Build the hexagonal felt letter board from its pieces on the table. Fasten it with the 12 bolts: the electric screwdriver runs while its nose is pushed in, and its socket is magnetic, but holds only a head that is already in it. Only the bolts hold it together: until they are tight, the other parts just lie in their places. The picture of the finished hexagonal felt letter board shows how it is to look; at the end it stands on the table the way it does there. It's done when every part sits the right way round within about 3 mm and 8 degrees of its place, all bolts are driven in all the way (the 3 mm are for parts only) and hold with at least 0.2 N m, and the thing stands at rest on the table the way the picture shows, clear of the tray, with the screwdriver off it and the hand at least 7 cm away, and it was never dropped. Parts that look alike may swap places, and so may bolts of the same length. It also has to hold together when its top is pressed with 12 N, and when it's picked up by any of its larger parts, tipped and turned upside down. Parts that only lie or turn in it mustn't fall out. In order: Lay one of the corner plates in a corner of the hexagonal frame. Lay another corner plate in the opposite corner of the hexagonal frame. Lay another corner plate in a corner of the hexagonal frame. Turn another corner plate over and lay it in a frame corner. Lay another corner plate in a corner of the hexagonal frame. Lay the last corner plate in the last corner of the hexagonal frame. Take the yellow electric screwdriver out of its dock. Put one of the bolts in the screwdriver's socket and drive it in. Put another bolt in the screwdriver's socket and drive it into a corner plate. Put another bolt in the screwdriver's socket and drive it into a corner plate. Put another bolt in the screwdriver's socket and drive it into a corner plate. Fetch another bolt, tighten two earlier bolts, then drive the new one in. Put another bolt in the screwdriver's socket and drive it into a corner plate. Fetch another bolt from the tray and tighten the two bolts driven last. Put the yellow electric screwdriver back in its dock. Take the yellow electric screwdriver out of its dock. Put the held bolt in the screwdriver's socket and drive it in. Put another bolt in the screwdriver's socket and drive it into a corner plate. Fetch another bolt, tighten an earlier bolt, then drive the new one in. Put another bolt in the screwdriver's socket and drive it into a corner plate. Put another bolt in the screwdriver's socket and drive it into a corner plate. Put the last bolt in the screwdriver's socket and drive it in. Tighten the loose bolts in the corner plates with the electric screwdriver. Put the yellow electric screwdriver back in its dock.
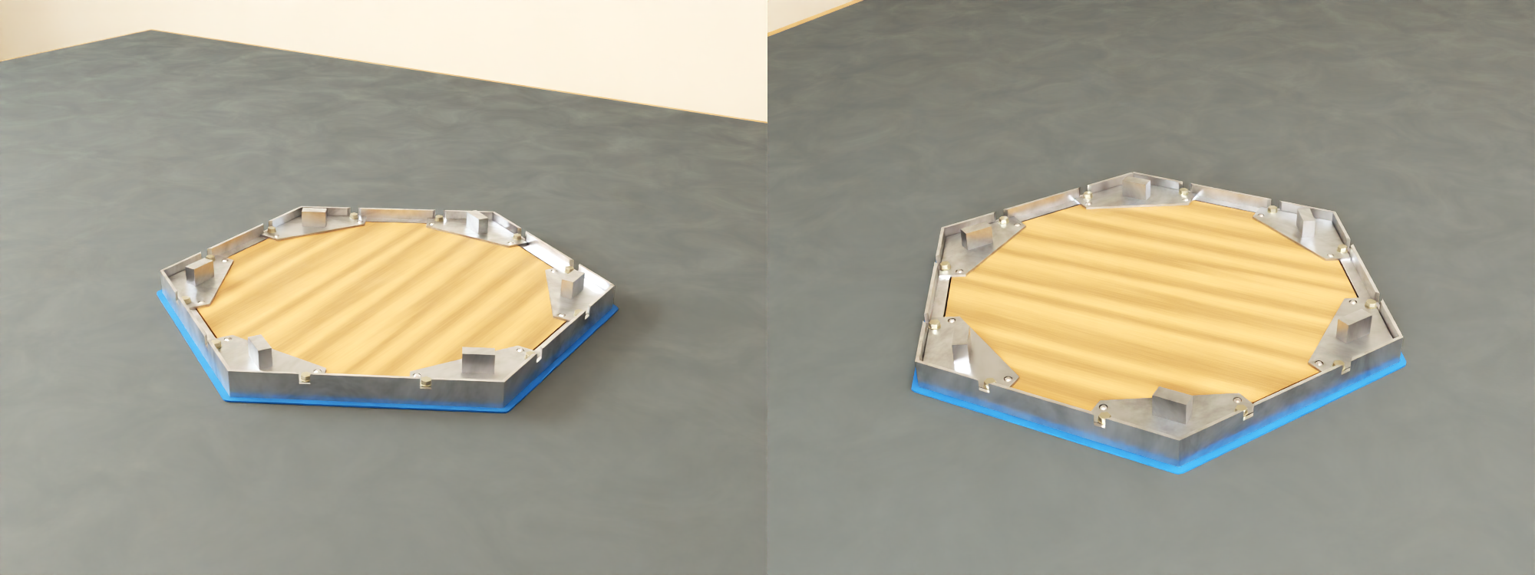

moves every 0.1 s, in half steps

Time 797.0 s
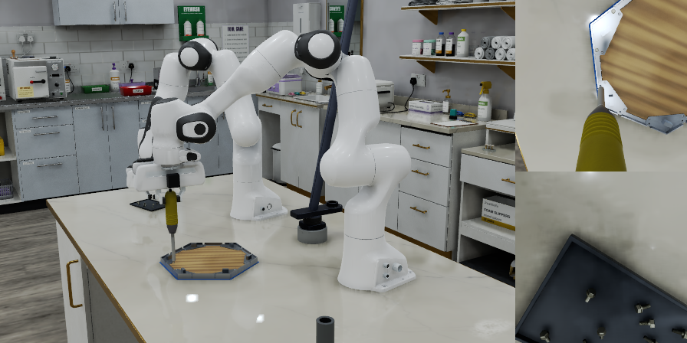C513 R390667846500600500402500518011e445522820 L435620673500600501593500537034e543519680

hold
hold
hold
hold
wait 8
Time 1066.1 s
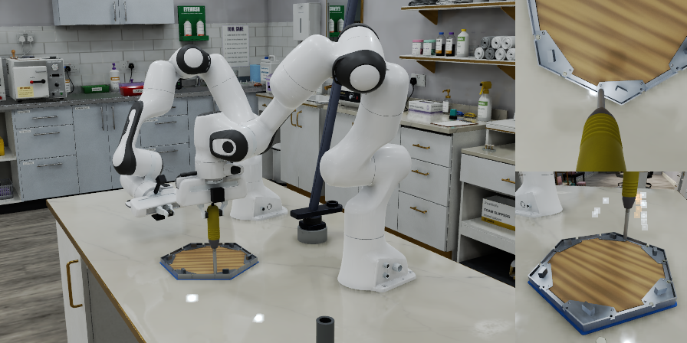C513 R425649737562526426423500436002e435529809 L466628662499600502591500542034e560517621

L500498500
hold
hold
hold
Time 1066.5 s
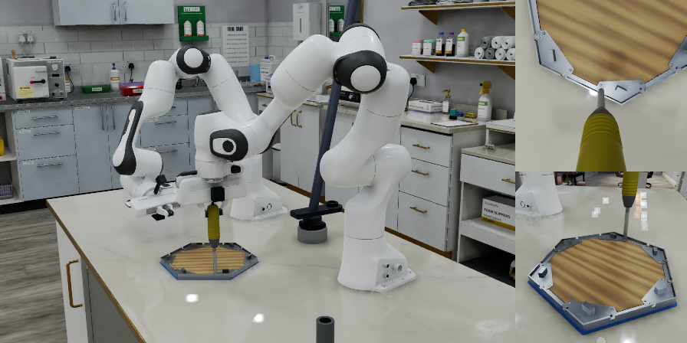C513 R425649737562526426423500436002e435529809 L466628662499600502591500542034e561517621

hold
hold
hold
hold
hold
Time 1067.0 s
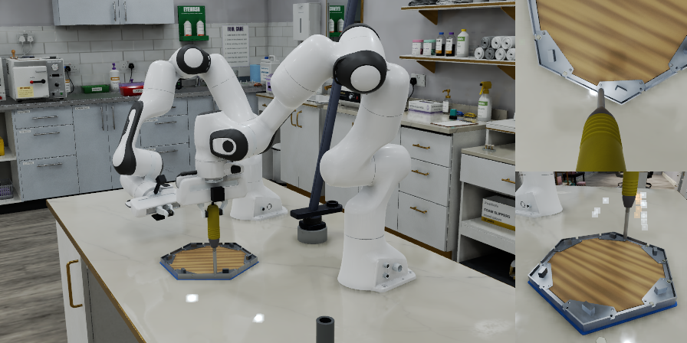C513 R425649737562526426423500436002e435529809 L466628662499600502591500542034e561517621

hold
hold
hold
hold
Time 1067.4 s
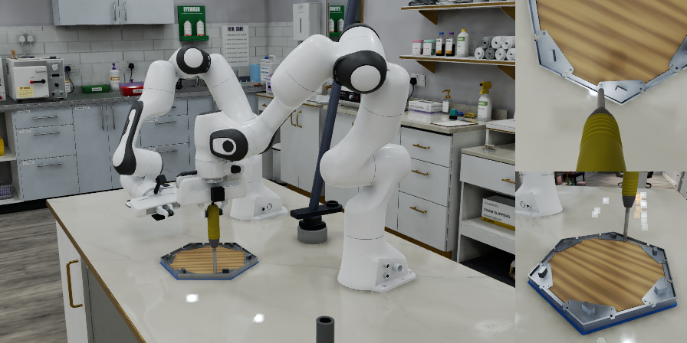C513 R425649737562526426423500436002e435529809 L466628662499600502591500542034e561517621

hold
hold
hold
hold
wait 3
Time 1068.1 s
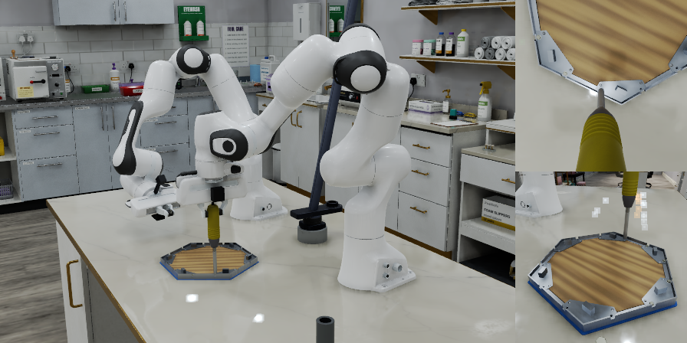C513 R425649737562526426423500436002e435529809 L466628662499600502591500542034e561517621

hold
hold
hold
hold
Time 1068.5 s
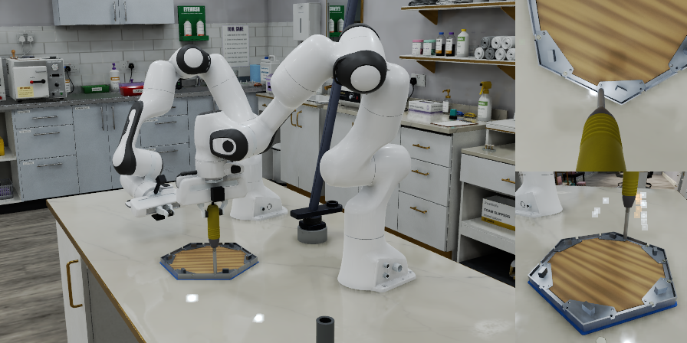C513 R425649737562526426423500436002e435529809 L466628662499600502591500542034e561517621

hold
L500502500
L500504500
L500510500
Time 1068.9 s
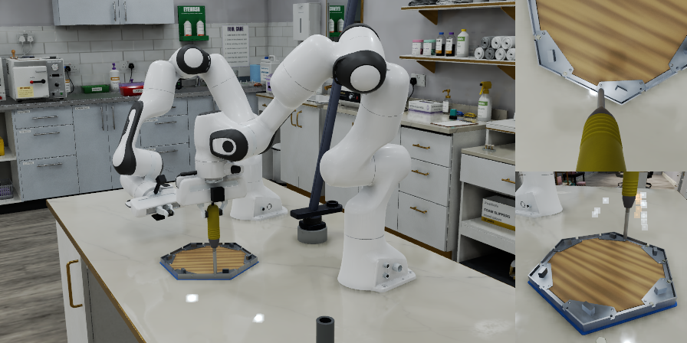C513 R425649737562526426423500436002e435529809 L466628662499600502591500542034e560517621

L501512498
L503504499
L503496499
L502496501
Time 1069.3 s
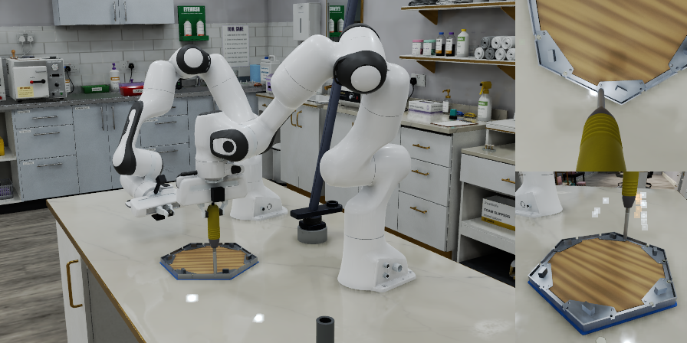C513 R425649737562526426423500436002e435529809 L466628662499600502591500542034e561517621

L500498500
hold
hold
hold
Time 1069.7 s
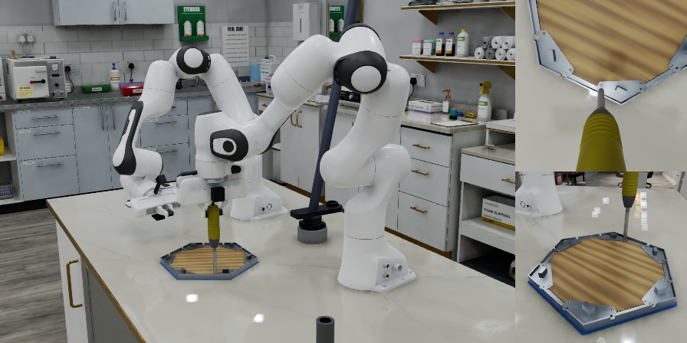C513 R425649737562526426423500436002e435529809 L466628662499600502591500542034e561518621

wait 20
L500500500
L500504500
L500508500
L500510500
L500508500
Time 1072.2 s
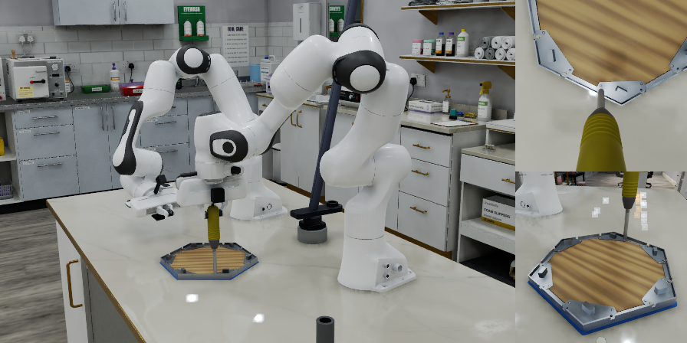C513 R425649737562526426423500436002e435529809 L466628662499600502590500543034e560517621

L500500500
L502496501
L500496500
hold
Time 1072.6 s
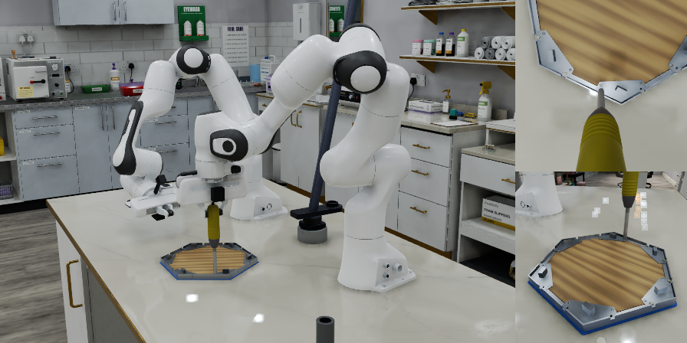C513 R425649737562526426423500436002e435529809 L466628662499600502591500542034e560517621

L500500500
hold
hold
hold
L500500500
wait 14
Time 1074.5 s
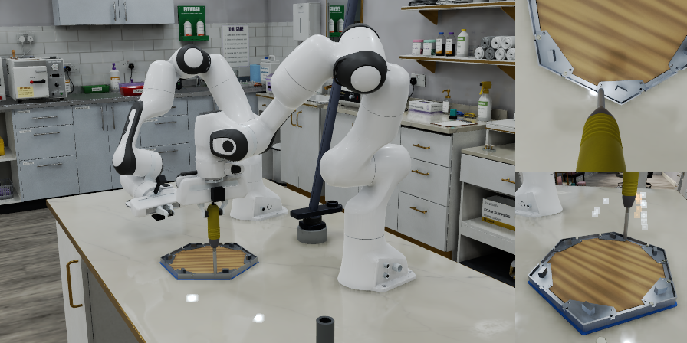C513 R425649737562526426423500436002e435529809 L466628662499600502591500542034e561518621

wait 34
L500498500
L500494500
L500486500
L499476502
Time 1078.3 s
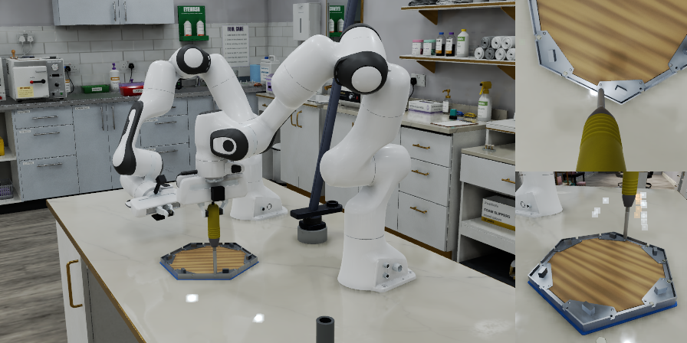C513 R425649737562526426423500436002e435529809 L466627662499600502591500542034e561518620

L499472502
L499472502
L498476504
L499482502
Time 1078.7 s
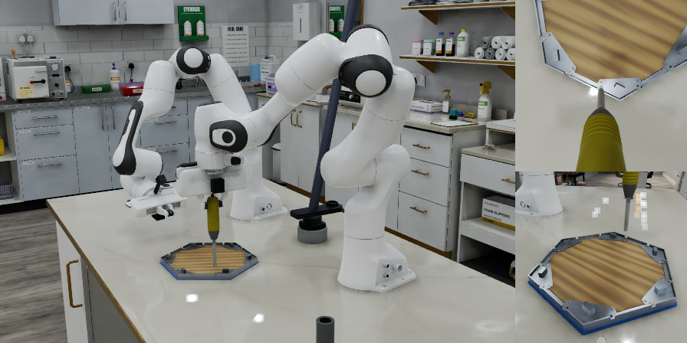C513 R425649737562526426423500436002e435529809 L466621663499600502591500542034e564519618

L499490502
hold
hold
hold
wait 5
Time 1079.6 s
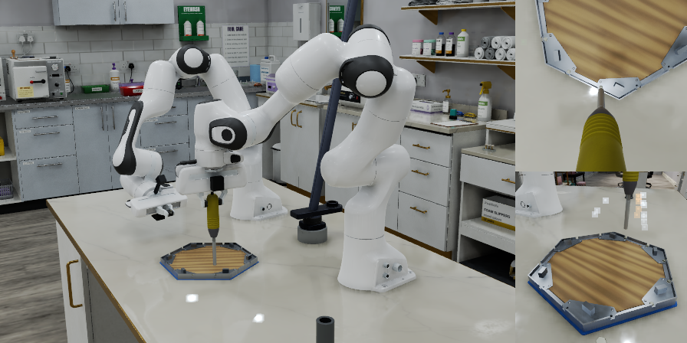C513 R425649737562526426423500436002e435529809 L465620663499600502591500542034e564519617

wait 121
L498498504
L495494511
L488490523
L478484540500498500500
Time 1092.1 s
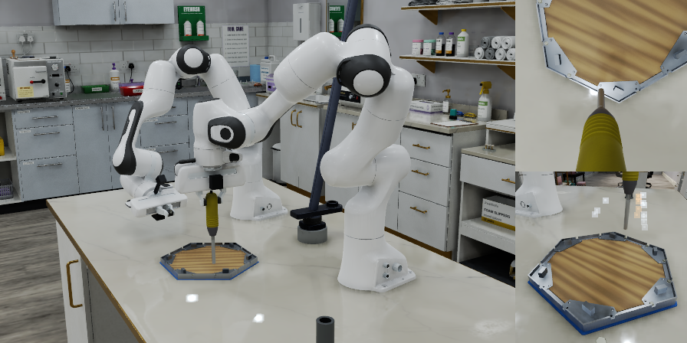C513 R425649737562526426423500436002e435529809 L464619665499600502590500543034e563518618

L469478558e467484544
L462472571499498502500
L458470580499498502500
L455470580499496502500
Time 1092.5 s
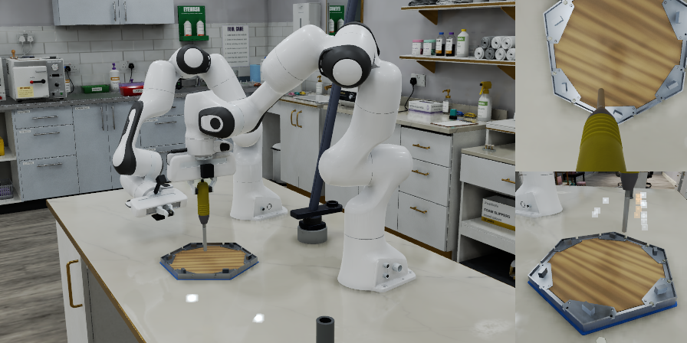C513 R425649736562526426423500436002e435529809 L456614680499600502590500544034e554515630

L454470582
L455472580500498500500e475488599
L458474575500498500500e484492604
L464474563501498503500e480500557
